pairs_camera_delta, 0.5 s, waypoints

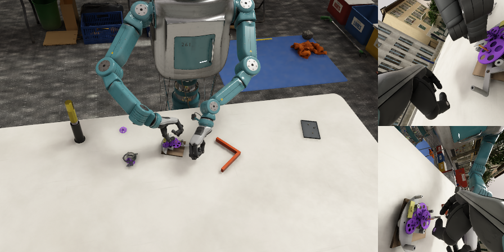R -52 55 1399, 38 82 42, 72 -55 42, 4, tips 17 33 106, 18 61 108, 6 43 74. L 38 137 1355, 8 94 33, 50 -33 80, 4, tips 18 -33 106, 18 -61 108, 7 -43 74. Base. Camera 1876, 4 -69 -72

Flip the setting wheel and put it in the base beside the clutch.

R: position x=-11 y=-8 z=-3 rotation rx=+1.8 ry=+0.8 rz=+1.3 grip=+11 thumb thumb_x=-1 thumb_y=-9 thumb_z=+0 index index_x=-2 index_y=+9 index_z=-1 middle middle_x=+0 middle_y=+0 middle_z=+0 | L: position x=+0 y=+0 z=+0 rotation rx=+0.0 ry=+0.0 rz=+0.0 grip=+1 thumb thumb_x=+0 thumb_y=+0 thumb_z=+0 index index_x=+0 index_y=+0 index_z=+0 middle middle_x=-1 middle_y=+0 middle_z=-1 | base forward=+0 left=+0 turn_left=+0.0
